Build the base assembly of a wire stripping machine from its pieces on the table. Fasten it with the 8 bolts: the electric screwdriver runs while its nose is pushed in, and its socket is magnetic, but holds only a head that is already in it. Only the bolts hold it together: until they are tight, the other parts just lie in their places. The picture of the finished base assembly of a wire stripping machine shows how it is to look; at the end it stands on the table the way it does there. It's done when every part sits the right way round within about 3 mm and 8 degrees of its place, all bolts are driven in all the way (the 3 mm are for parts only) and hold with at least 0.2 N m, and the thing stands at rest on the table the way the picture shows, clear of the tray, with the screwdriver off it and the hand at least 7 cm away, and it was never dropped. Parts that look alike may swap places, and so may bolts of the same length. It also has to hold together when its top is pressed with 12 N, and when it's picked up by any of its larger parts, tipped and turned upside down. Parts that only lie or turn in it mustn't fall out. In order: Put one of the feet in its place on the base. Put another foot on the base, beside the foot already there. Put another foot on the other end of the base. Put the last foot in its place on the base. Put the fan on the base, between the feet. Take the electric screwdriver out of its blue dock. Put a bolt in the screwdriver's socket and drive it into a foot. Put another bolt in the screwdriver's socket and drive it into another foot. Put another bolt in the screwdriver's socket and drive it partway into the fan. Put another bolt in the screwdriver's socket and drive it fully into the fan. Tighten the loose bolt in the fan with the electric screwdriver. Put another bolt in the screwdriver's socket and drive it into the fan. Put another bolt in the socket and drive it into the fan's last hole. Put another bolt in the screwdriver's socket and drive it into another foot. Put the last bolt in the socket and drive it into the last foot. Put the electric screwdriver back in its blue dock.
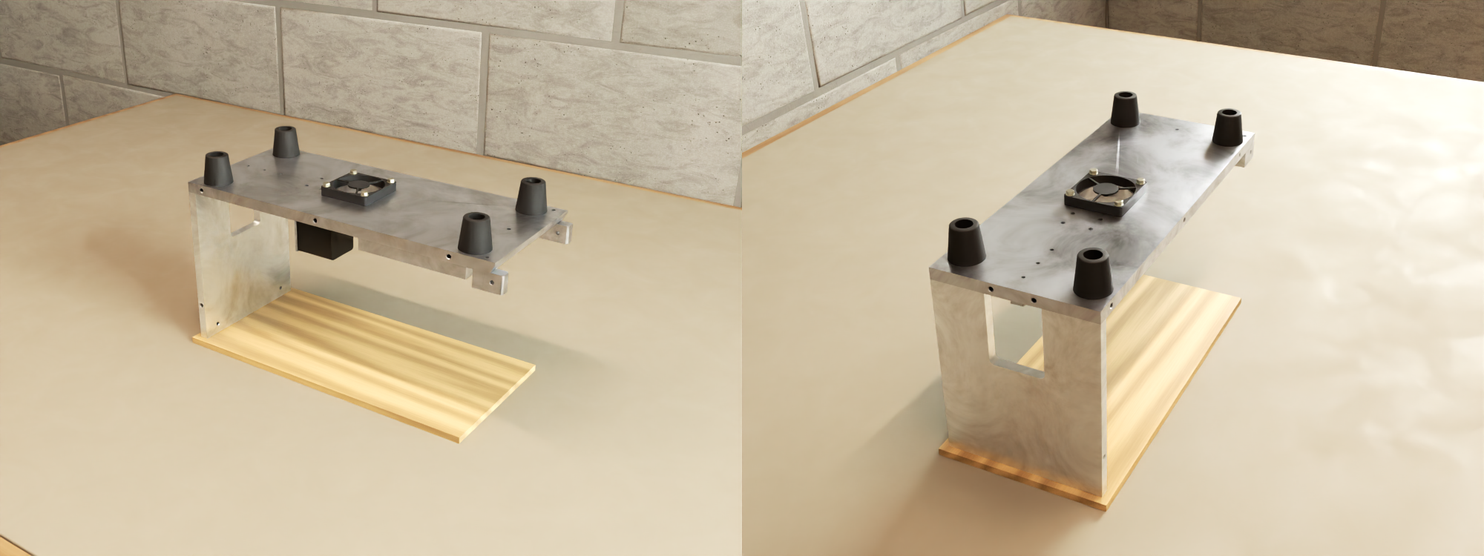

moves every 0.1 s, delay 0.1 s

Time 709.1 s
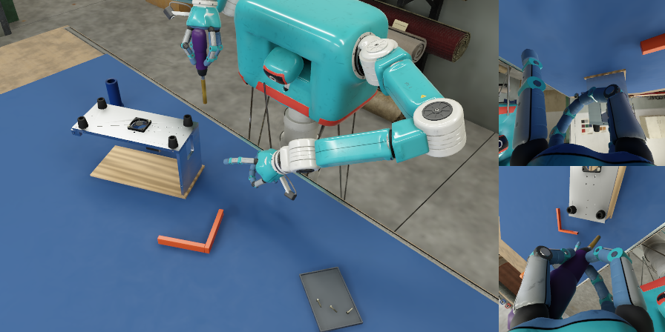C542 R476639499495592460579528554023t500478621i516500618m500515618r480500620e433615570 L502704475442564551491557418000t500505611i581500620m500494611r425500622e600642440

R532494468499489500500i477489485m499487493r530490479 L501494499528479491500
R529494470498491500500i477489485m499487493r530490479 L500494499529481490500
R525494475498493500500i477489485m499487493r530490478 L500493498530482490500
R520495481499495500500i477489485m499487493r530490478 L500493499530483489500
R514495488499497500500i477489485m499487493r530490479 L501494499530485489500
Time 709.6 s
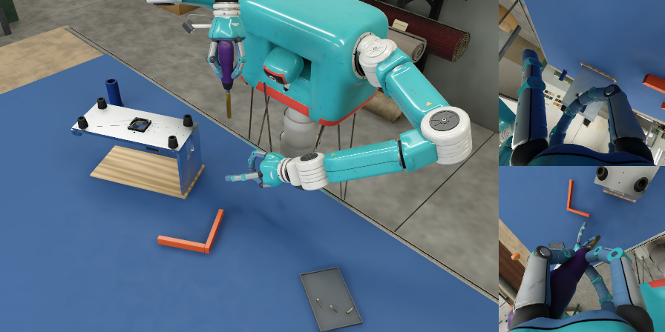C542 R490637483501591459570528566023t500478621i516500618m500515618r480500620e446614557 L502701474433545559529589465000t500505611i581500620m500494611r425500622e605648441

R509496493499498500500i477489485m499487493r530490479 L501494499531486489500
Ri477489485m499487493r530490478 L500494500532488488500
Ri477489485m499487493r530490478 L499494500532489488500
R500497501i477489485m499487493r530490478 L499494499532490487500
Ri477489485m499487493r530490478 L499494499532492487500
